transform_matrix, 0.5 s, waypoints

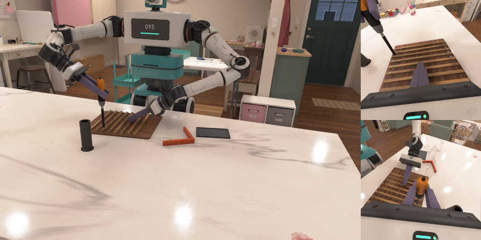R 515 -43 175, -26 74 -62, 94 33 0, 27. L 398 12 31, 13 -84 -53, -99 -15 0, 0. Base. Camera 1454 561 495, -89 -26 -37, -30 95 4
right matrix: -0.201 0.945 -0.259 0.515 0.585 0.328 0.742 -0.043 0.786 -0.003 -0.618 0.175; gripper: 0.027
left matrix: 0.080 -0.988 0.132 0.398 -0.522 -0.154 -0.839 0.012 0.849 -0.002 -0.528 0.031; gripper: 0.000
base: 0.000 0.000 0.000

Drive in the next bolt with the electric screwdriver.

right matrix: -0.200 0.945 -0.260 0.516 0.585 0.328 0.742 -0.043 0.786 -0.003 -0.618 0.171; gripper: 0.000
left matrix: 0.083 -0.988 0.130 0.398 -0.527 -0.154 -0.836 0.013 0.846 0.001 -0.534 0.028
